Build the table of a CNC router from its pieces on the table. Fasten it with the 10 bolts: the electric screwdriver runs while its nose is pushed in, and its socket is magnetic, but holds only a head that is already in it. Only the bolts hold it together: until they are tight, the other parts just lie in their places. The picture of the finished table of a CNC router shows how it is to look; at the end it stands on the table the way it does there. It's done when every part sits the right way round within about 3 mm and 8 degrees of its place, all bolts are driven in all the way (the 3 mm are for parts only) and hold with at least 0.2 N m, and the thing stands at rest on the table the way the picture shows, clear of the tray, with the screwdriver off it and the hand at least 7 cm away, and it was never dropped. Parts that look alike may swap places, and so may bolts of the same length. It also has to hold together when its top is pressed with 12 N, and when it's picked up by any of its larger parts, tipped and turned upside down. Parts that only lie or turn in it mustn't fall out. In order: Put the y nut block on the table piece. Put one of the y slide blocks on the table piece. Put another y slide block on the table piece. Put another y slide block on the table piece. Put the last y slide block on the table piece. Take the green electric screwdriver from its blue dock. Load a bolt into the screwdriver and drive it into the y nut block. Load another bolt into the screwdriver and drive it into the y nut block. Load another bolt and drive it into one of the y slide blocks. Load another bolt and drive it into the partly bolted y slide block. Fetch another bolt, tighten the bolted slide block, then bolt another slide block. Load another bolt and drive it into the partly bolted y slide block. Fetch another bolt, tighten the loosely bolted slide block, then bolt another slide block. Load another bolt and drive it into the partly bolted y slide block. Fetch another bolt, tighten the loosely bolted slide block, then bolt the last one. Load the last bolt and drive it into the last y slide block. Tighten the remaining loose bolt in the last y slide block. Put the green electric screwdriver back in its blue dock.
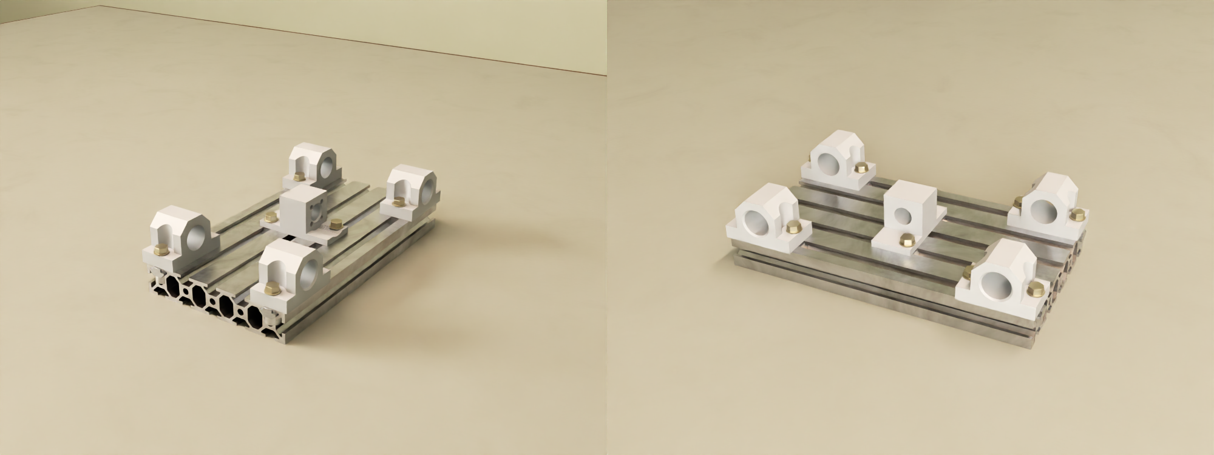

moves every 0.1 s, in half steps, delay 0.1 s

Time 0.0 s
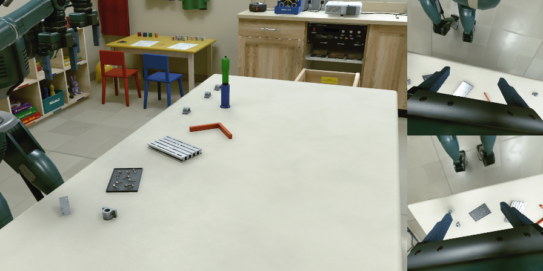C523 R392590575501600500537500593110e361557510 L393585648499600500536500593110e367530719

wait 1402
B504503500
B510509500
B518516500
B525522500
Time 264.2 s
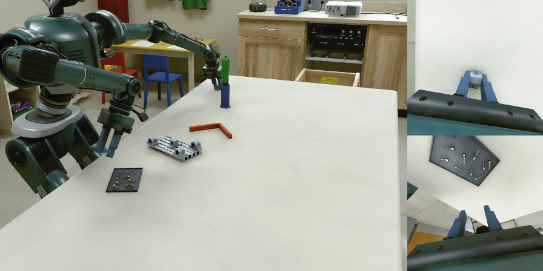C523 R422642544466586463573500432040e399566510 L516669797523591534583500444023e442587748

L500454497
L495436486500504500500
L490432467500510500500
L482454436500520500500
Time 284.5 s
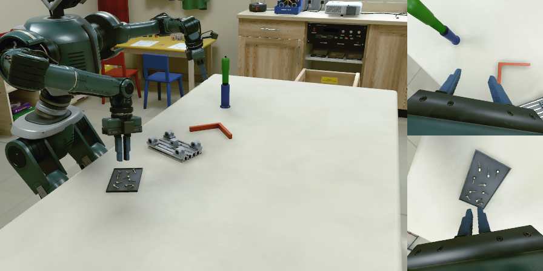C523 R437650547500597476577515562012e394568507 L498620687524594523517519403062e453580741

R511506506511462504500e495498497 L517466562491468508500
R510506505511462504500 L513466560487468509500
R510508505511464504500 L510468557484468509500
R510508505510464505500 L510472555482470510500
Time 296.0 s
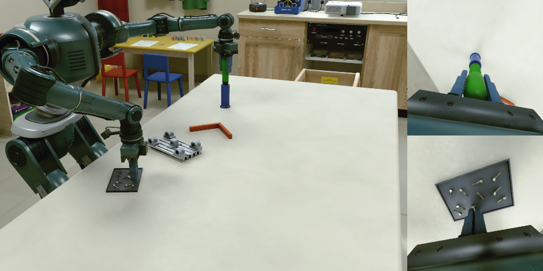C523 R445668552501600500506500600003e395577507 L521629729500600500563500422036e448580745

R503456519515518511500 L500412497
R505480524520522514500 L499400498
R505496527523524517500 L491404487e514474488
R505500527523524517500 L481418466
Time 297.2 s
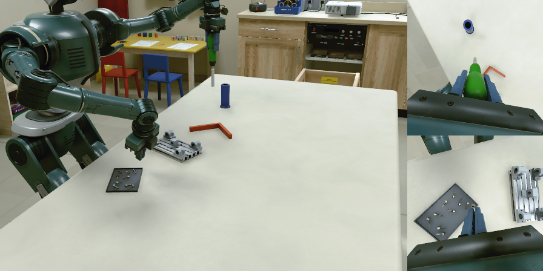C523 R447657568481587546556471577003e396581508 L505598695501600501563500422036e454575740

R508496527522524516500 L449500401e526484472
R508496527522524516500e499526498 L450498400e528476465
R508496527524526516500 L452500402e530472458
R508494525524526516500e495528497 L452500402
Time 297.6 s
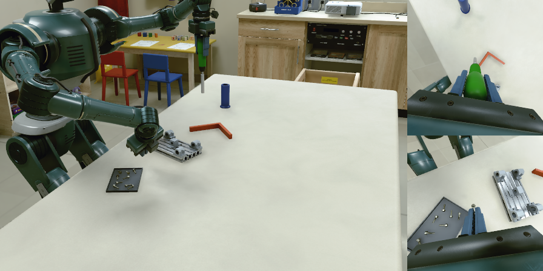C523 R449657574482575563573467560003e396586508 L495598674501600501563500422036e460572734

R511490525522524516500 L450496400e534470444
R512494526522524516500 L450498400e534464439
R508496527523524514500 L452500402
R511494525523526514500 L452498402
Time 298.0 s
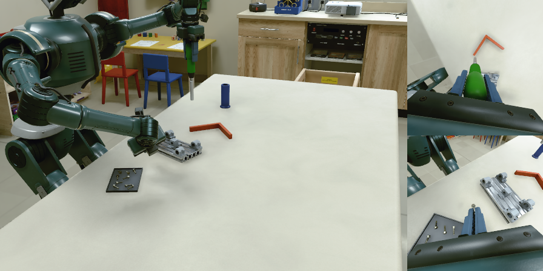C523 R451656580487561578586469539003e395591508 L485598653501600501563500422036e467566723

R510496523522526516500 L452500402
R513494524522524516500 L452498402e526478411
R513494524523524517500 L450498400
R513494524523526514500 L450496403
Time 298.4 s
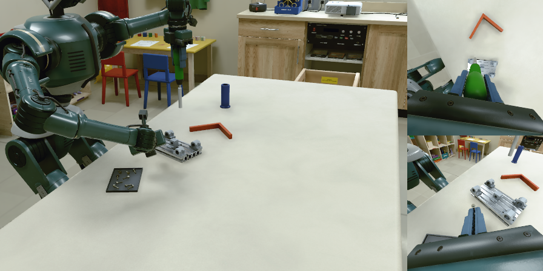C523 R453654586496547588595475517003e393597508 L474598632501600501563500422036e474562704

R511496522523526514500 L453500406e508482406
R511494522522524516500 L454502410
R513494524522524516500 L459504422
R513494524522524516500 L465506432
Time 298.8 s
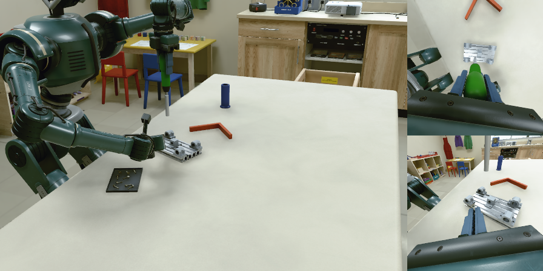C523 R455653591507533594599484498003e390602509 L465599613501600501563501422036e477558684

R511494522520524514500 L475506447
R513494521518520511500 L483506462
R510492521512514508500 L490504479
R508488525
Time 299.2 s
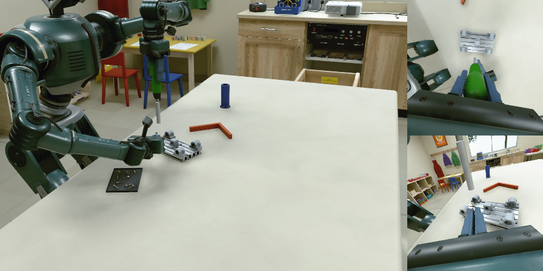C523 R458652596522519596597498478003e387608510 L458600599501600501563500422036e476558671

R506488519 L500498500
R502494509500500500500
hold
hold
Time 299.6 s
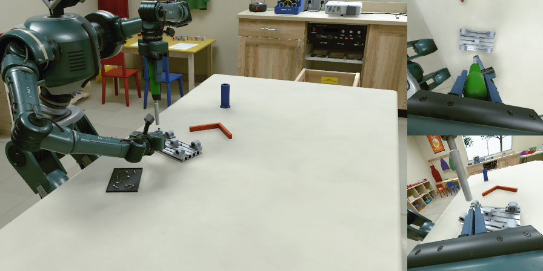C523 R459650600524517595597500475003e387609511 L458601598501600501563500422036e475558670

hold
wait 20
R497496500
R495490497
R495488497
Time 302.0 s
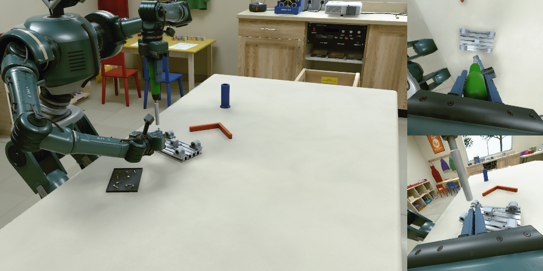C523 R459650600524517596597501475003e387609510 L458601598501600501563500422036e475558670

R497488497
R500490500
R500490500
R500490500
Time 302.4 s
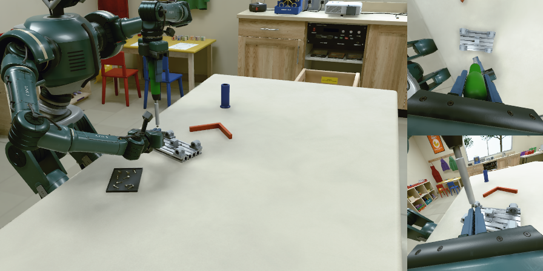C523 R458647600524517595597501475003e386607509 L458601598501600501563500422036e475558670

R500492500
R500494500500508500500
R500496500500522500500
R500496500502530499500
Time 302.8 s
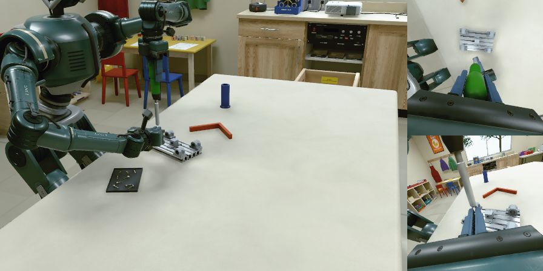C523 R458646599527517595596501473003e385607509 L458600598500600501563500422036e475558670

R500496500502530499500
R500496500503530500500
R500496500503530500500
R500498500502530499500
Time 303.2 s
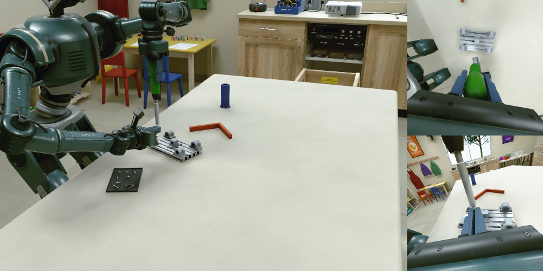C523 R458646600547517586588501452003e377610507 L458600598500600501563500422036e475558670

R498498501502530499500
R500498500500530500500
R500496500500530500500
R500496500502520499500
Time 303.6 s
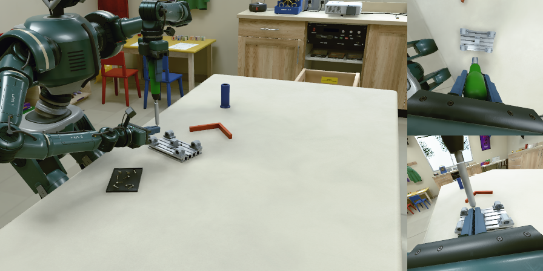C523 R459646600566517573574501433003e368617510 L458600598500600501563501422036e475558670

R500496500502508499500
hold
hold
hold
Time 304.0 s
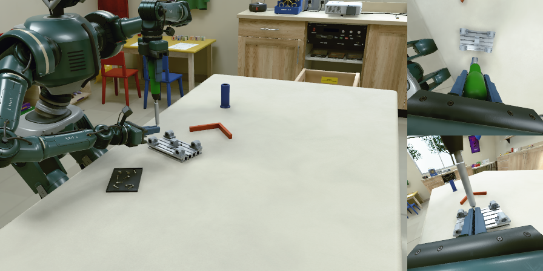C523 R459645599572517567568501426003e364621512 L458600598501600500563500422036e475558670

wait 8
R498498501502506499500
R498498501502518499500
R498498501499526498500
R500498500499530498500e458558550
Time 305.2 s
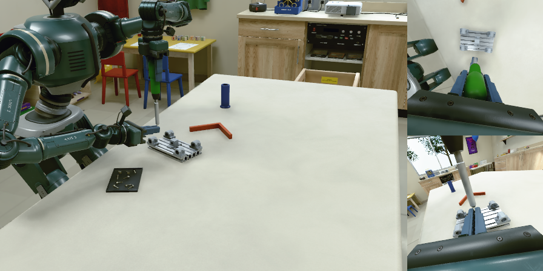C523 R459645600576517563563502423003e362625514 L458600598500600501563501422036e475558670

R500498500502530499500 Le498494501
R500498500502530499500
R500500500500532500500
R500500500500532500500
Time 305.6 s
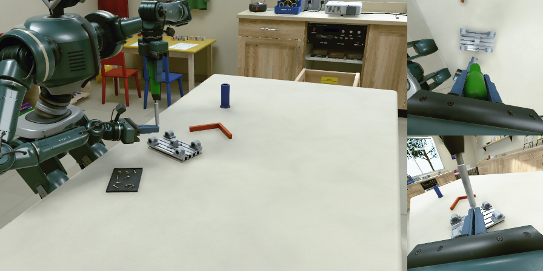C523 R459645599588517544545501411003e353636525 L458600598500600501563501422036e475557670

R500500500500530500500
R500500500500530500500
R500500500500526500500
hold
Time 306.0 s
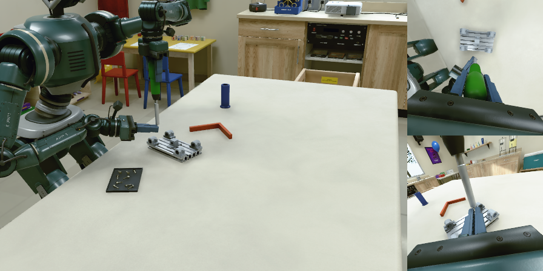C523 R459645599596517522523501403002e347646541 L458601598501600501563501422036e475557670

hold
hold
hold
hold
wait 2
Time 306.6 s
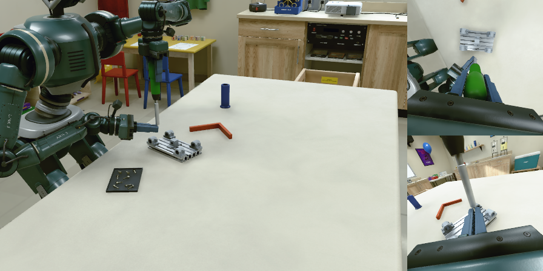C523 R459645599597517517517501401003e346648545 L458601598501600501563500422036e475557670

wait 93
R500500500500500500514
R500500500500500500507
hold
hold
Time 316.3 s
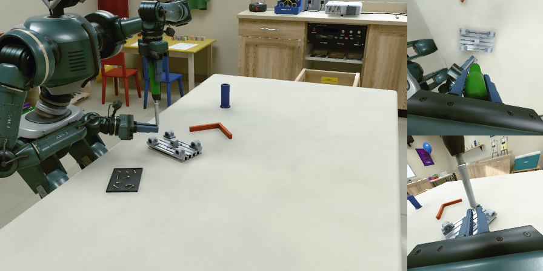C523 R459645599597517517517501401010e346648545 L458601598501600501563500422036e475557670

R497500500
R482498497
R461494494
R452486497500494494500
R455476500498486486500
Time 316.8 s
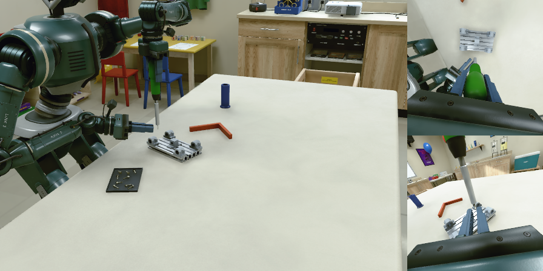C523 R454644598597516517518501402010e342646544 L458601598501600501563500422036e475557670

R468470506497480481500 L509504511
R485468513496474477500 L522512526
R495466515496472474500 L539522545
R495470515497472476500 L554530559
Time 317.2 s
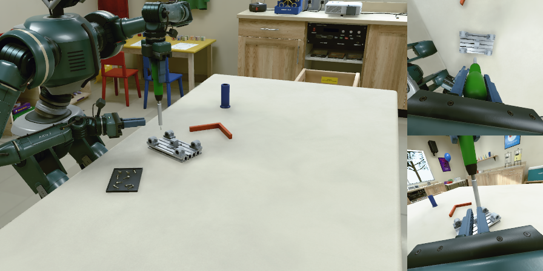C523 R448638600594503533533495406010e334641539 L461603602501600500563500422036e476558673

R493472517497470476500 L555536561
R492472515495470476500 L549540553e503524558
R491476514492470478500 L530544535
R488480513491468481500 L513544515
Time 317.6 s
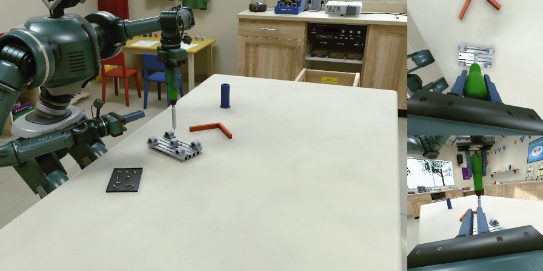C523 R447632603586489551549487414010e333641539 L471610613500600500563500422036e478565687

R485484513490468482500 L503534503
R484492512487468485500e526482466 L500520500
R482496510485468489500 L498510501
R481502509482468492500
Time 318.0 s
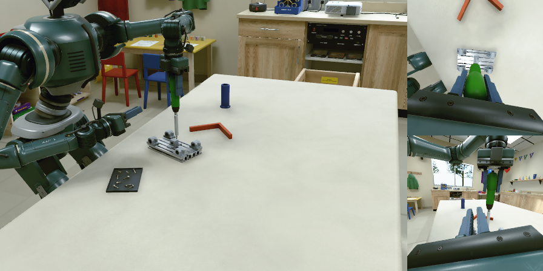C523 R443629606567484573567471432010e338639533 L473618615501600501563500422036e478568690

R478508508479468494500 L498502501
R478510506478468496500 L500502500
R477514501476470500500 L500502500
R479518497474472501500 L500502500
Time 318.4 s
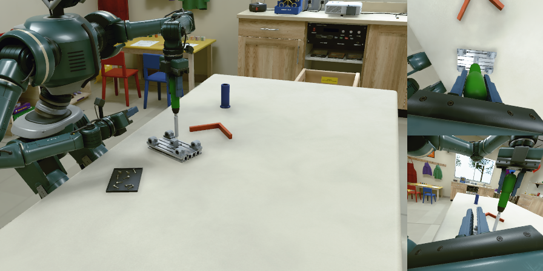C523 R439631608547494588579459455010e345633523 L473619615501600501563500422036e478569690

R481518493472474501500 L499502498
R481520490470476502500 L499502498
R481522485470480505500 L500500500
R484526482468482506500
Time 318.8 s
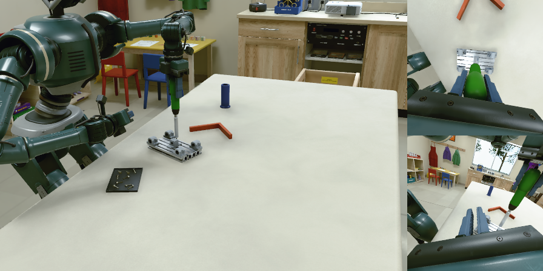C523 R434635606530515594586453480010e352625515 L473620615501600501563500422036e478569690

R486526478467484508500
R488528474465486509500
R491528471465488509500
R491526468464490510500
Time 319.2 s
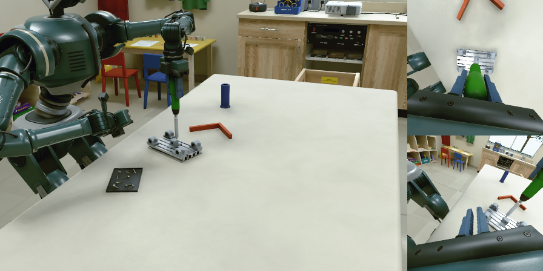C523 R431641600518539590590456501010e357618509 L473620615501600501563500422036e478569690

R491526465464492510500
R494524463464496510500
R496522459464498510500
R494520457464500510500
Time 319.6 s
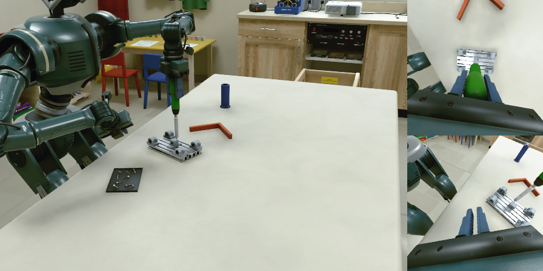C523 R430647592510563577592465516010e362612506 L473620615501600501563500422036e478569690

R496520456464502510500
R497518454464504510500
R498516452463506509500
R499514450463508509500
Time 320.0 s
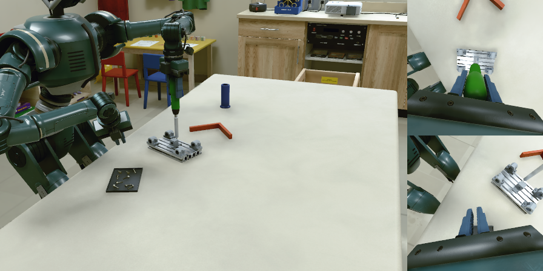C523 R429651581507582557595477522010e365608505 L473620615501600501563500422036e478569690

R501512449464510507500
R501508449464512507500
R499508448465512509500
R501508446465512509500
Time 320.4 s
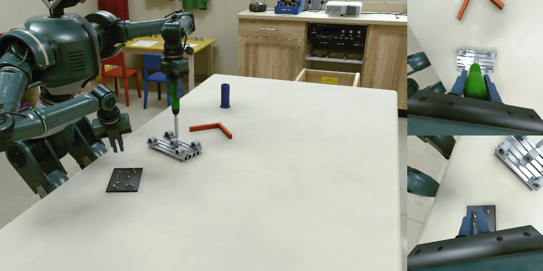C523 R429653571505594535597487520010e369606504 L473620615501600501563500422036e478569690

R500510445464512507500
R499512448464512507500
R500528457471510507500
R499550469480506504500
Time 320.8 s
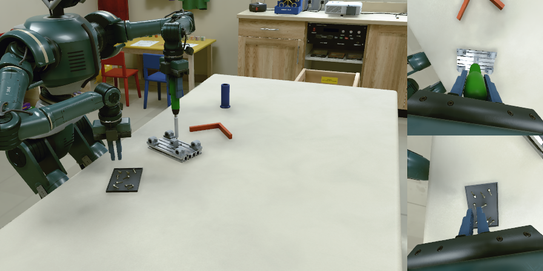C523 R429655558502600506599498512010e373605504 L473620615501600501563500422036e478569690

R498554483489502502500
R499540496
R500522500
hold
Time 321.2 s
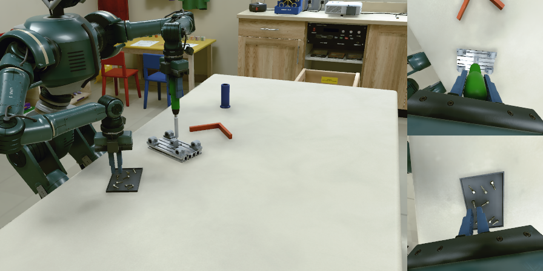C523 R429665555500600499599500510010e373608506 L473620615501600501563500422036e478569690

hold
hold
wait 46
R500504500
R500512500 L498500501
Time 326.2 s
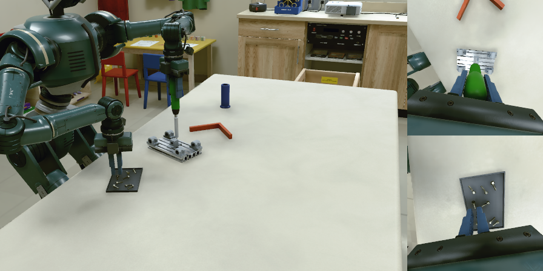C523 R429665555500600499599500510010e373608506 L473620615501600501563500422036e478569690

R499518498500502500500 L498504501
R497518500 L498504501
R498516501 L500504500
R500516500 L500502500
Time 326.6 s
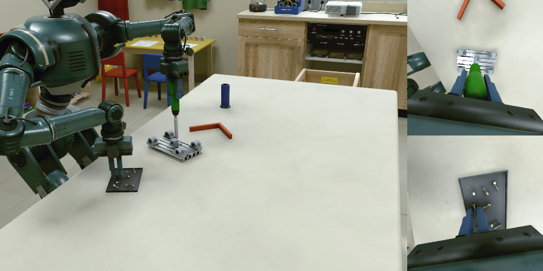C523 R429669554500600499600500509010e373609506 L472621615501600501563500422036e478570690

R500512500 L500502500
L500502500
R500500500
hold
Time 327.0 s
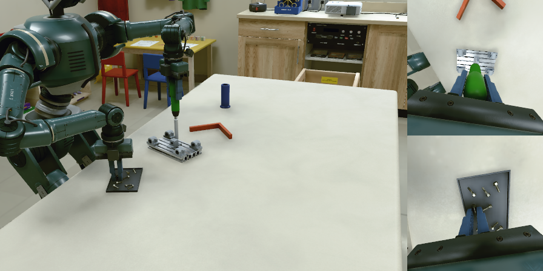C523 R429671555500600499600500509010e372610507 L473622615501600501563500422036e478570690

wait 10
R500500500500500500490
L499502498
L499504498
L498504501
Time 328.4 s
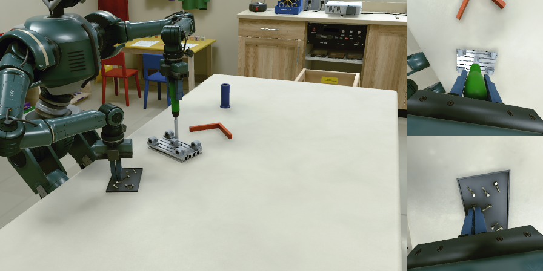C523 R429671554500600499600500509003e372610507 L472622615501600501563500422036e478570690

L498502501
L500502500
L500502500
L500502500
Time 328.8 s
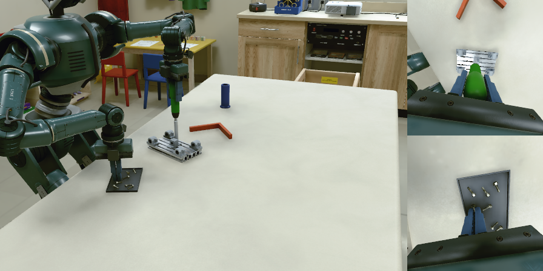C523 R429671554500600499600500509003e373610507 L472623615501600501563500422036e478571690

L500502500
hold
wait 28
R500486500 L500502500
R500464500 L500504500
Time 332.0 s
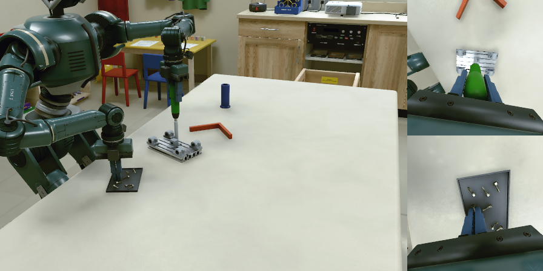C523 R429671554500600499600500509003e373610507 L472624615501600501563500422036e478571690

R505446509504502499500 L498508501
R514438525510508496500 L498510501
R523452541519514494500 L500508500
R530478553527518492500
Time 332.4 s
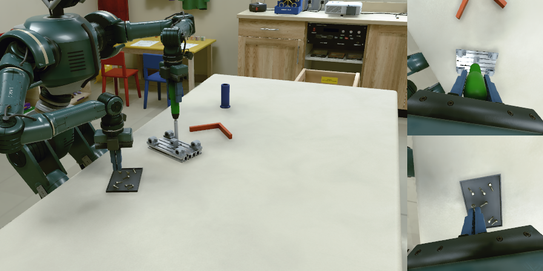C523 R429662556501600501600499508003e374607506 L472624615501600500563500422036e478572690

R534496560532520491500
R535500562531522489500
R534498563531522489500 L500508500
R534498560531520489500
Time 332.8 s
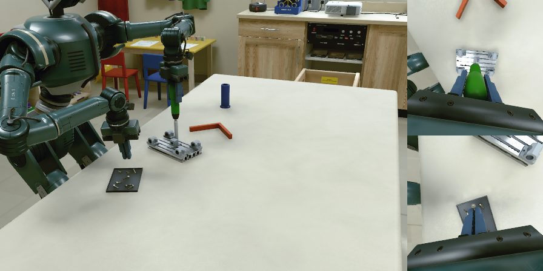C523 R437658570510597523599492491003e376611508 L472624615501600501563500422036e478572690

R536498559531520489500
R536496559532522488500
R536496559532522488500
R534496558531522489500
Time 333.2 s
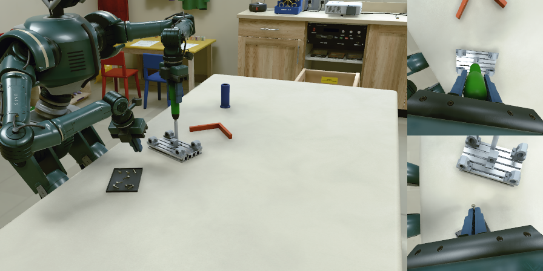C523 R444658584522588542596489473003e376617511 L472624615501600501563500422036e478572690

R536496559531522489500 L500508500
R537496558531522489500
R537496558531520489500
R536494556529520488500
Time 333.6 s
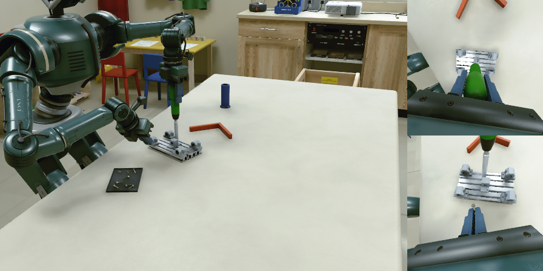C523 R451657597536575556589491455003e376625517 L472625615501600501563500422036e478572690

R536492556529522488500 L500508500
R536492556531522489500
R536504554529520491500e497542548
R536522551522516492500
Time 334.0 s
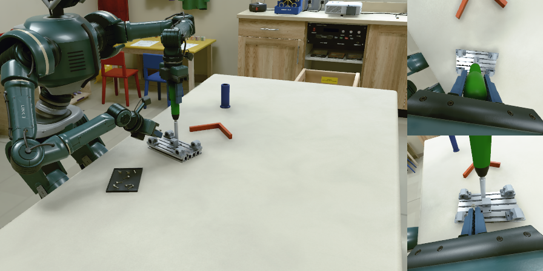C523 R458656608549560563581495442003e375635526 L472625615501600501563500422036e478572690

R530534540513510494500
R521540527506504498500
R512536514
R507526505 L500508500
